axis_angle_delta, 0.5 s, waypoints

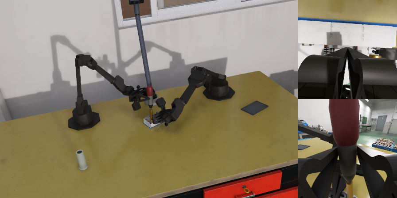R 269 -55 190, 80 60 2, 60 -80 8, 31. L 252 -29 40, -83 -33 -45, 37 -93 0, 0. Camera 1875 -343 1095, -86 15 -49, 23 97 -10

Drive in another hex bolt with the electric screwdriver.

right position: -0.1 0.1 -0.9; rotation: 0.13 0.95 -0.29 0.2; gripper: 2.1
left position: 0.0 0.1 0.1; rotation: 0.62 -0.25 -0.75 0.2
